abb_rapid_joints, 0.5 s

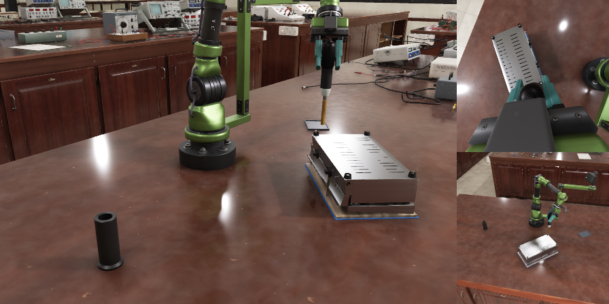R joints 8 3 58 102 -66 107 79, 290 156 296, 27 -45 -85, -86 -50 0, 39. Camera 789 -906 479, -58 74 -35, 79 62 0
MoveAbsJ [8.2,2.8,57.5,101.7,-66.2,107.4,79.3], vmax, fine, tool0;
g_MoveTo 39.2;

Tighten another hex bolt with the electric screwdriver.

MoveAbsJ [11.1,-9.1,52.5,108.8,-52.3,95.4,78.2], vmax, fine, tool0;
g_MoveTo 29.2;
